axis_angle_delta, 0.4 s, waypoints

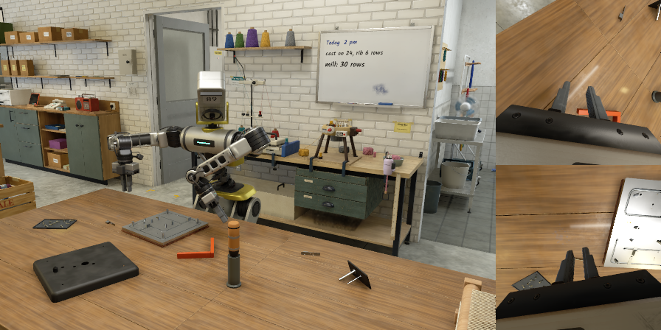R 372 -239 141, 1 0 -100, -17 98 0, 17. L 338 262 87, -15 56 -82, 85 50 18, 31. Base. Camera 1572 1087 666, -84 -49 -24, -50 86 0

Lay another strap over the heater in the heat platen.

right position: 0.0 0.0 0.0; rotation: -0.94 0.18 0.28 0.1
left position: 0.2 7.8 -0.9; rotation: 0.27 0.03 -0.96 21.7
base: 0.0 0.0 0.0
